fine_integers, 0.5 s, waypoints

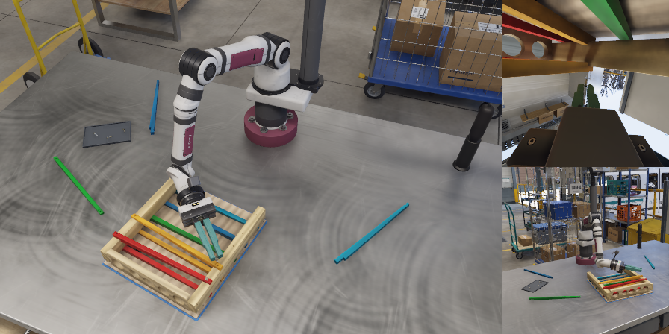R 544 59 861, 70 70 -14, -71 70 -1, 6. Camera 1027 354 1741, -63 -26 -73, -36 93 -2
54417,5874,86108,-6776,16066,5749,608

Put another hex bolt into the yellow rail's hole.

54421,6094,85247,-6681,16139,5820,12
